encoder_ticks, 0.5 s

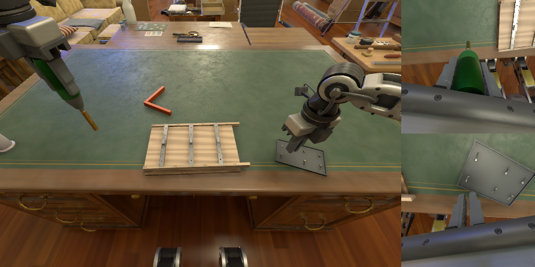R joints 75 63 -84 115 -99 86 35, 391 -263 76, -1 0 -100, 29 -96 0, 7. L joints 111 60 -94 104 -76 101 27, 417 286 262, 0 0 -100, -31 -95 0, 37. Torso joints 356. Base. Head 0 50. Camera 117 0 465, 64 0 -77, 0 -100 0
2897,2761,1088,3351,918,3026,2448,7,3316,2735,979,3234,1182,3201,2352,37,356,0,0,2048,2047,2617

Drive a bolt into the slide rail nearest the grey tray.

2876,2816,1104,3356,920,3015,2644,9,3318,2735,980,3234,1183,3203,2353,0,356,0,0,2048,2048,2617
